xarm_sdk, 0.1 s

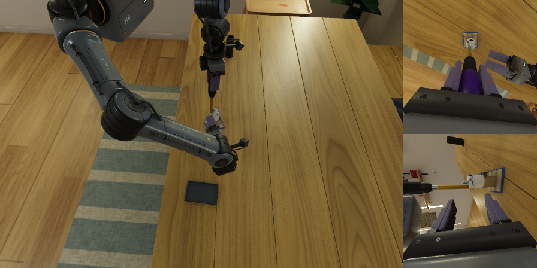R 437 -171 110, -46 83 -31, 38 -13 -92, 60. L 405 -93 249, 0 0 -100, 57 -82 0, 35. Base. Camera 617 -759 918, -21 54 -81, 93 36 0
right.set_servo_cartesian([436.8, -170.9, 110.3, -108.5, -14.8, 33.6])
right.set_gripper_position(540)
left.set_servo_cartesian([405.4, -93.4, 248.6, -179.9, 0.1, 34.6])
left.set_gripper_position(313)
base.move(0.0, 0.0, 0.0)

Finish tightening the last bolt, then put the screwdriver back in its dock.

right.set_servo_cartesian([436.7, -170.9, 110.3, -108.4, -14.7, 33.6])
left.set_servo_cartesian([405.5, -93.5, 242.4, -180.1, 0.0, 34.5])
left.set_gripper_position(228)
base.move(-0.1, 0.1, 0.0)
